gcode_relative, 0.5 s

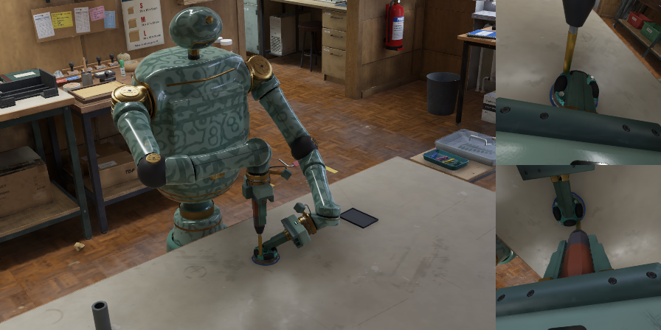R 443 -55 918, 0 0 -100, 97 -26 0, 31. L 435 -21 805, -34 -88 -33, -93 36 -1, 0. Base. Camera 1682 -1003 1797, -73 54 -41, 61 79 -4

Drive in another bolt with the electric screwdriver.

T1 G91 G1 X0.2 Y-1.0 Z-1.0 A0.0 B0.0 C0.0 S21.4
T2 G91 G1 X0.0 Y0.0 Z0.0 A0.0 B0.0 C0.0 S0.3
